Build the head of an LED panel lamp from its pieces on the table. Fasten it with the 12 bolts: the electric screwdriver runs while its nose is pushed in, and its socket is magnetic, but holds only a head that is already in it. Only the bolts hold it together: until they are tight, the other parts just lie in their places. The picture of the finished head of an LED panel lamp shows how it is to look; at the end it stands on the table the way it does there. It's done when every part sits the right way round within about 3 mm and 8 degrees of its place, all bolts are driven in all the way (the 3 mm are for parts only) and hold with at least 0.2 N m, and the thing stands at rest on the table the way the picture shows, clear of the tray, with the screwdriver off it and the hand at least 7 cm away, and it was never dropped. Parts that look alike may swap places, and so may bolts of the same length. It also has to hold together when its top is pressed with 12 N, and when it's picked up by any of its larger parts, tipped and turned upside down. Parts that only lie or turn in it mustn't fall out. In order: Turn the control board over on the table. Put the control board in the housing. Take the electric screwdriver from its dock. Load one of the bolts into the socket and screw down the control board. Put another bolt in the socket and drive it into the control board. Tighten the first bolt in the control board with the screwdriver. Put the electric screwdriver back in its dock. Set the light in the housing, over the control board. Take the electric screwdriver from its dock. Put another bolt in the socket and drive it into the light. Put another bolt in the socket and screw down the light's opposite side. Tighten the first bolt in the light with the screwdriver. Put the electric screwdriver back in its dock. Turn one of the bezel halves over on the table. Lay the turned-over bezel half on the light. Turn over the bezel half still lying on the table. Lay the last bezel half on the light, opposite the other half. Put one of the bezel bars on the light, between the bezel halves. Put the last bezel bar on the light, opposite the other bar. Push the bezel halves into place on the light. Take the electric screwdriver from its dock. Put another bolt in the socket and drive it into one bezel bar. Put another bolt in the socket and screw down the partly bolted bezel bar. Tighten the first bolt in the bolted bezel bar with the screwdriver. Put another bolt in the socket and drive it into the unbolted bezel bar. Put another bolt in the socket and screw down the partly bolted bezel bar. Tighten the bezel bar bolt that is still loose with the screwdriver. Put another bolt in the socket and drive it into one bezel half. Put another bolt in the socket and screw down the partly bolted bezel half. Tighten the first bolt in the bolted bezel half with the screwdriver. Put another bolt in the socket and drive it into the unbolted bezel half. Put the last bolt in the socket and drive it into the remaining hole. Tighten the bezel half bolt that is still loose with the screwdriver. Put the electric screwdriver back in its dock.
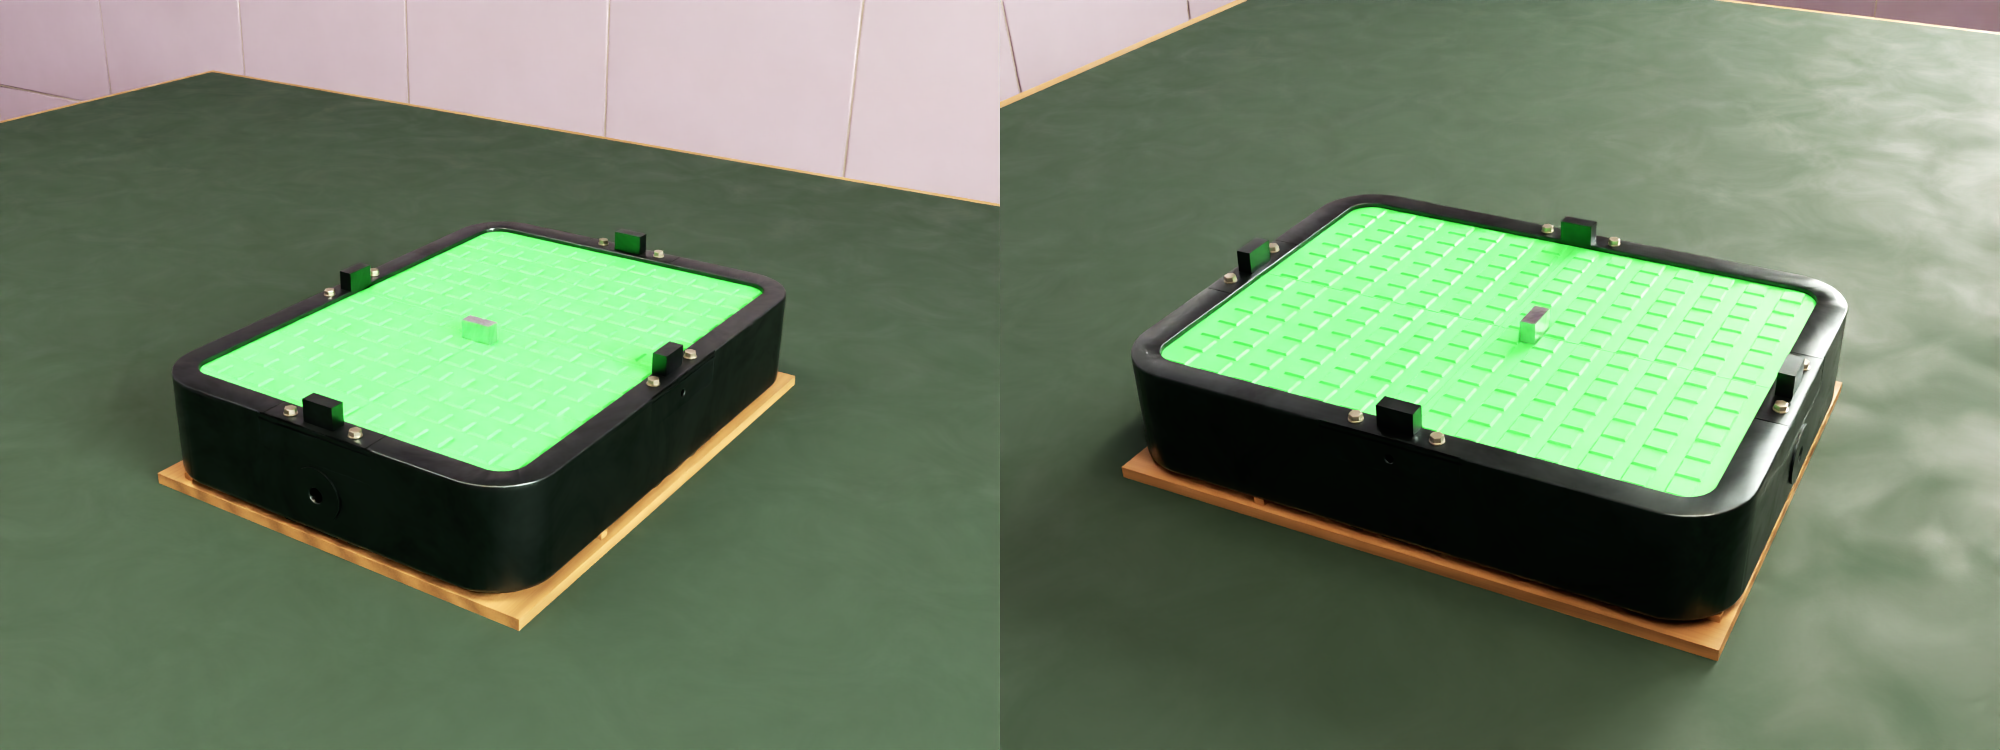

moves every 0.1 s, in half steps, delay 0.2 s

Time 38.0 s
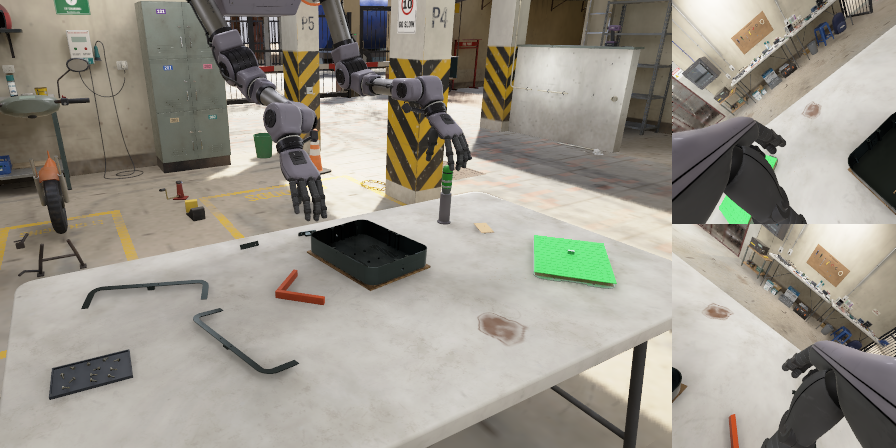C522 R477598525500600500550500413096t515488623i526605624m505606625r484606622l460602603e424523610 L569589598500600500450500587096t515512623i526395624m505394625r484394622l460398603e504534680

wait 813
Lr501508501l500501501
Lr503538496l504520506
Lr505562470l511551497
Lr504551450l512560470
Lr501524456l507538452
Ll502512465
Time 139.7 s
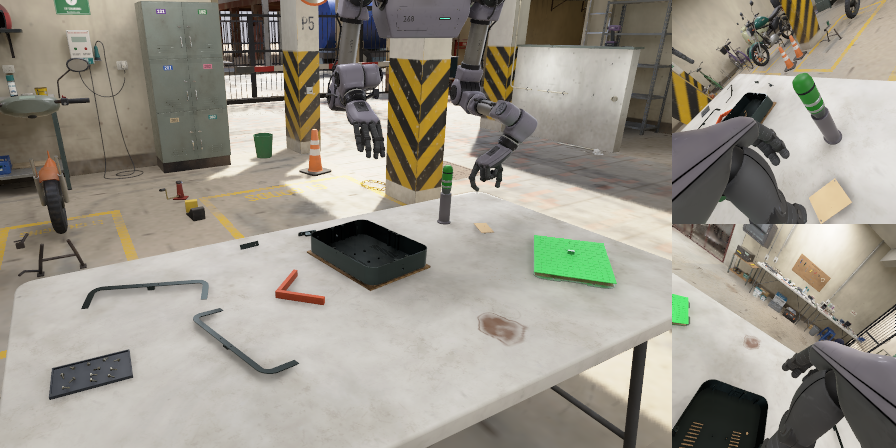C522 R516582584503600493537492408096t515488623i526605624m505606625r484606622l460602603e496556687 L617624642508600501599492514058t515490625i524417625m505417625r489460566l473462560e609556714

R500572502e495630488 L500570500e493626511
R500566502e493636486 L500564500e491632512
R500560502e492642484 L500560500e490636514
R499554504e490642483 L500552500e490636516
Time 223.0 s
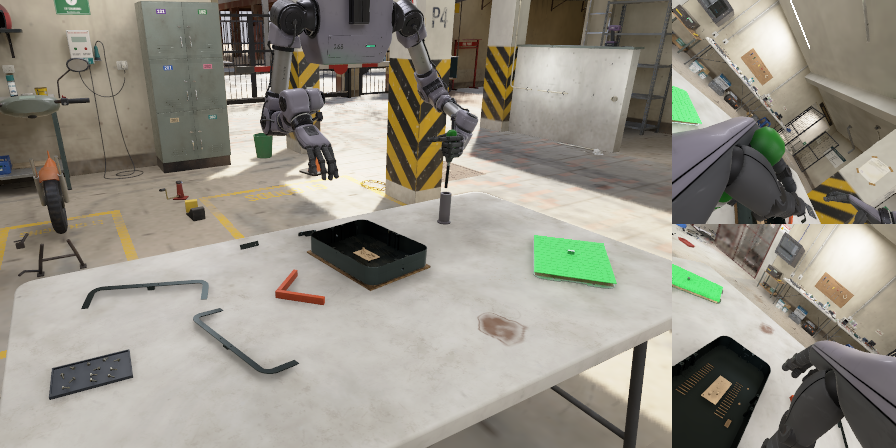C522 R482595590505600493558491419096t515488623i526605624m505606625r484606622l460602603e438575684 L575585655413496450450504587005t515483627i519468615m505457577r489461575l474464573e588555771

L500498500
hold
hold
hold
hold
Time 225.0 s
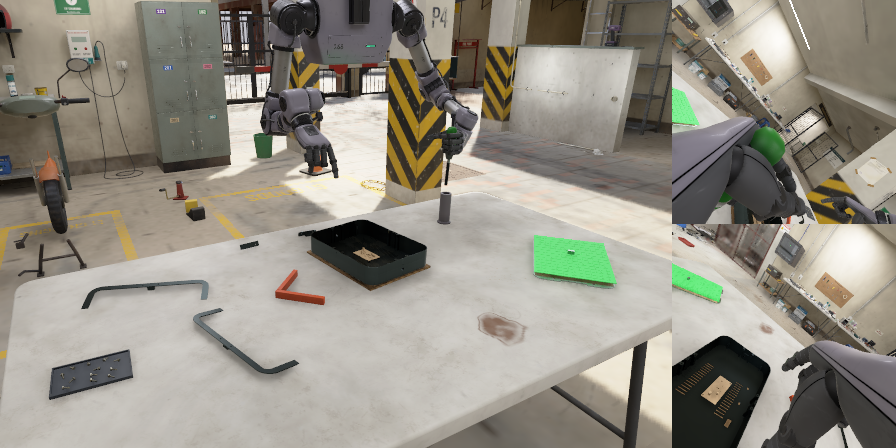C522 R482595590505600493558491419071t515488623i526604624m505543575r489539570l473537563e438575684 L575584655413495450450504587006t515483627i519467616m505457577r489461575l474464573e588555771

hold
Li500501499
hold
R499502498t500503501i499493501 L498498500500502498500i500500501
R495508495500498500500t500506501i499489501 L495496497498504500500
R490516491502496500500t500509501i499488501 L490490491492508500500i500501499
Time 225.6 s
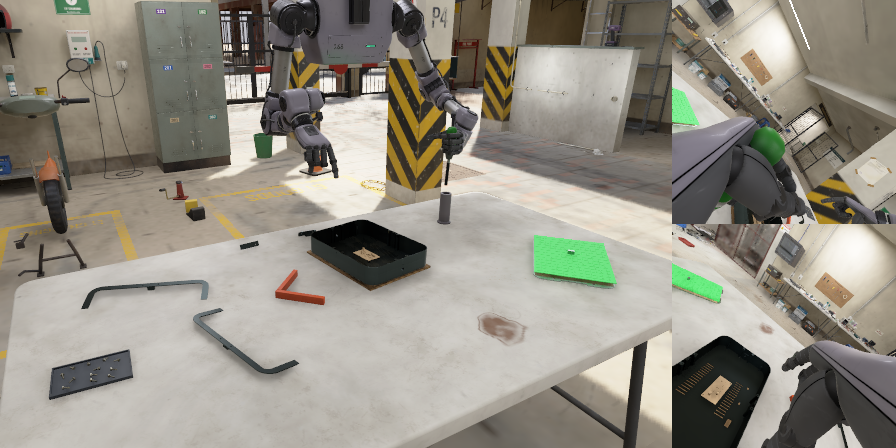C522 R482595590505600493558491419071t515488623i526604625m505543575r489540566l473538560e438575684 L575584655413495451450504587005t515483627i519468614m505457577r489461575l474464573e588555771

R483528486503496503500t500510501i499490497 L483486484485512501500i500502498
R479540478503494503500t500510499i499490492 L477482476482516500500
R472546471504490501500t500510494i499490488 L472478471477520501500
R467554467505490503500t500511489i499491488 L466474469473524502500i500500501
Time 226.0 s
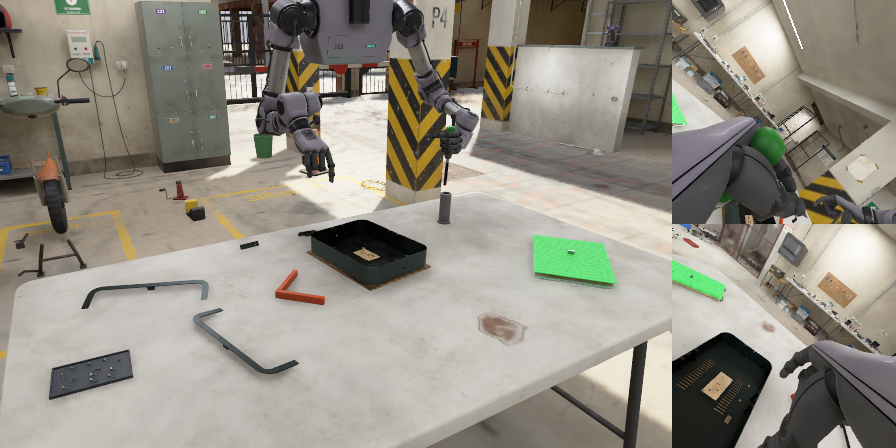C522 R479600588504600495561493421051t515499625i524587624m505543575r489540566l473538560e431574680 L572582653410491457456511589005t515483627i519468614m505457577r489461575l474464573e585560765

R467556467505490503500t500510486i499491492 L465476467473526502500
R470556472503490503500t500510490i499491497 L466476469473524500500i500501499
R468556470503490503500t500510494i500497499 L466476469471524499500i500502498
R464556469505490505500t500509498i500497500 L464474469471526501500
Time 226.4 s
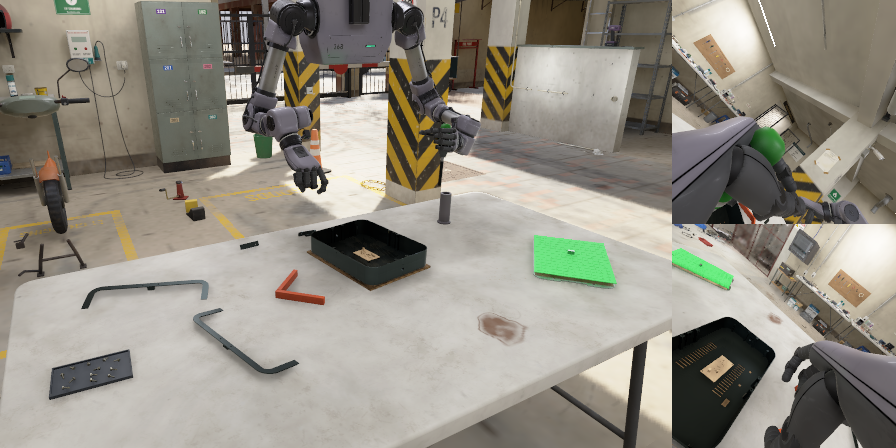C522 R473611582502600499567498425030t515514612i523574610m505543575r489540566l473538560e422570672 L565576647405482476472528592006t515483627i519467616m505457577r489461575l474464573e578569751

R462556468505490505500t500501499i499495499m500500499 L467472467471526501500
R462558472503490505500t500504499i499490497m500500497r500500498l500500498 L466472469473524500500
R459560474503490505500t501511497i499484493m500500497r500500497l500500497 L464474469471524499500
R459560474505490505500t501514496i499485494m500500497r500500497 L464474469471524501500
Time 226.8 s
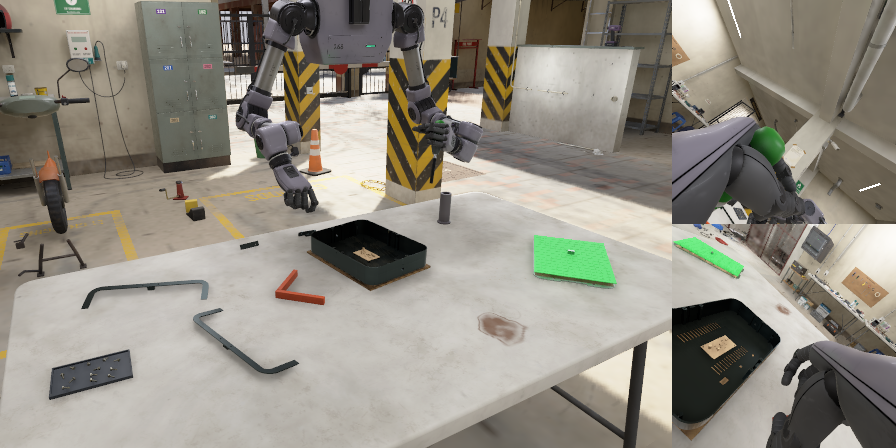C522 R465624576499600503572503431019t515522608i523568609m505543574r489540566l473538560e419569665 L557571642403477498487547587005t515482627i519468614m505457577r489461575l474464573e572574733

R460558472505490505500t502518494i499485493m500500497r500500497l500500498 L463474464471526501500
R459556474502490507500t501510497i499492498m500500497r500500497l500500498 L465474467473524500500i500500501
R459558474502490507500t501511497i499491498m500500497r500500497l500500498 L468474470473522500500
R461556474504490507500t501511496i499490497m500500497r500500497l500500498 L471476474475520500500i500501499
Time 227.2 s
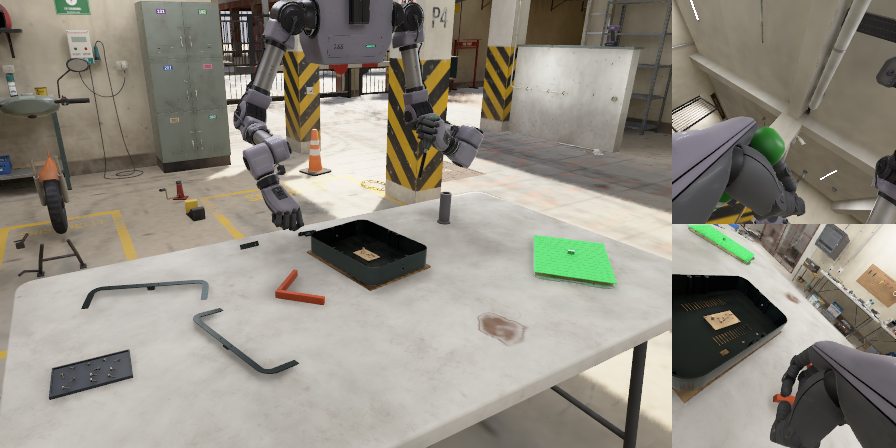C522 R456637570495600506577508437000t517538604i521550602m505543570r489540562l473538556e421568656 L549565636405477521501564577005t515482627i519468615m505457577r489461575l474464573e567575714

R463552475504492507500t499496503i501508505m500500506r500500505l500500504 L475478477480518499500t500494500i500503497
R471538483501494504500t499495504m500500506 L481486483486512499500i500502498
R485520494m500500506 Lt500493500
Rr500500502 L500498500i500499501
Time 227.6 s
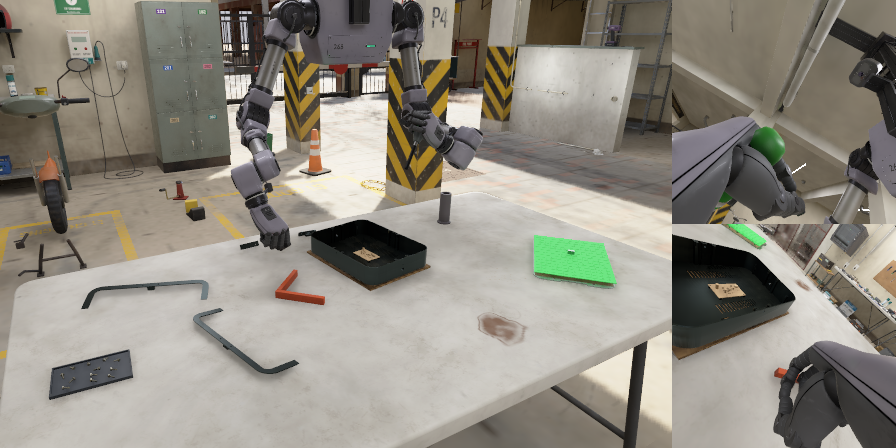C522 R447648565490599508580513442000t516538606i521553607m505543571r489540563l473537557e425566647 L543561631409481537510576565005t515482627i519468614m505457577r489461575l474464573e564572701

hold
L500498500498500500500
Lt500494500i500502499
hold
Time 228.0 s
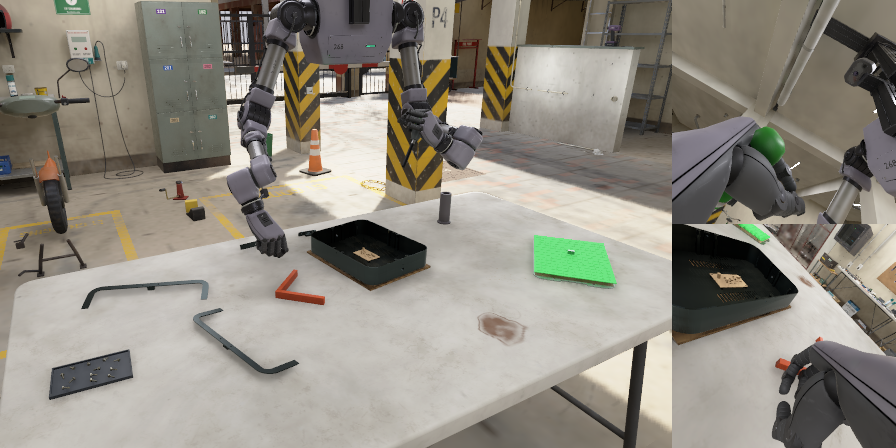C522 R446650564489599508581513443001t515535609i522558609m505543575r489540566l473538559e426566646 L543561631410481538511576564005t515482627i519467615m505457577r489461575l474464573e564572700

hold
Li500501499
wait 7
B502498500
B505493500
B508486500
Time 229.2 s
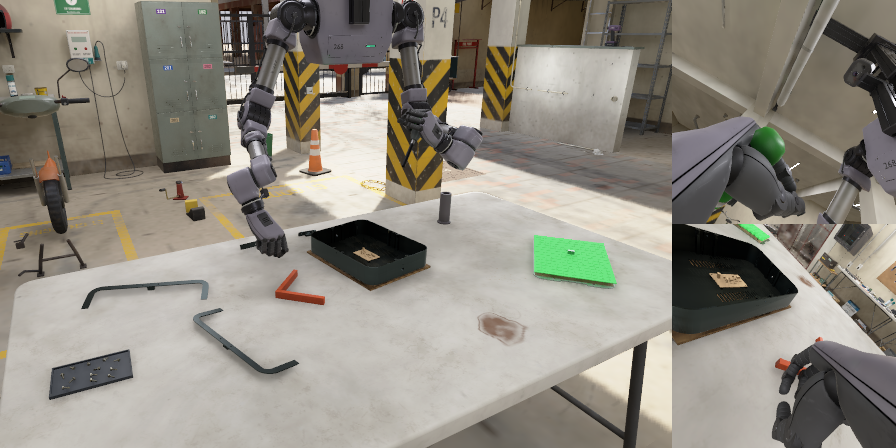C522 R446650564489599508581513443001t515535609i522558609m505543575r489540566l473538559e426566646 L543561631410481538511577563005t515482627i519468615m505457577r489461575l474464573e564572700

B512480500
B517473500
B521468500
B524462500
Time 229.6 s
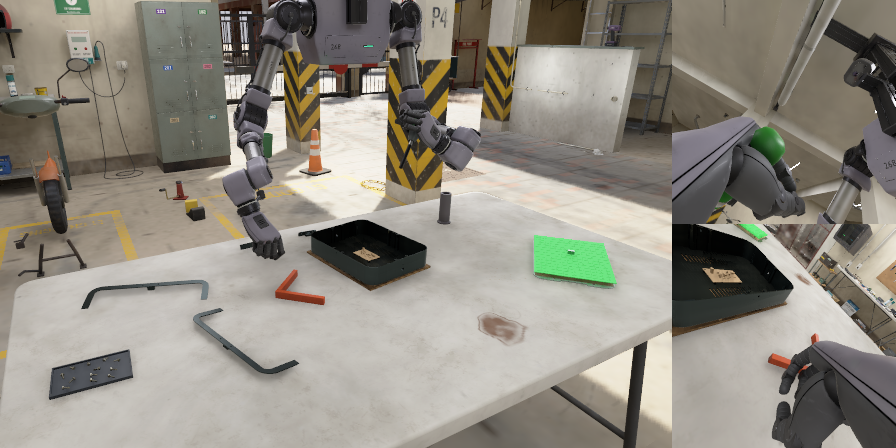C522 R442650558489599508581513443001t515535609i522558609m505543575r489540566l473538559e421566638 L539561625410481538511577563005t515482627i519468615m505457577r489461575l474464573e559572692

R499498498 B527458500
B529454500
B532450499
B534447499
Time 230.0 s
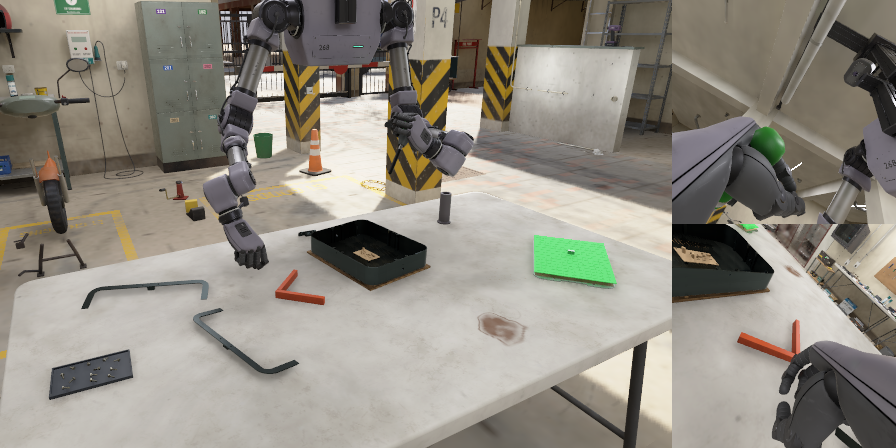C522 R432650541489599508581513443001t515535609i522558609m505543575r489540566l473538559e409566620 L528561608410481538511577563005t515482627i519468615m505457577r489461575l474464573e548572674

R500500500502500500500 B536443500
Li500500501 B538441500
B539439500
Li500501499 B539440500
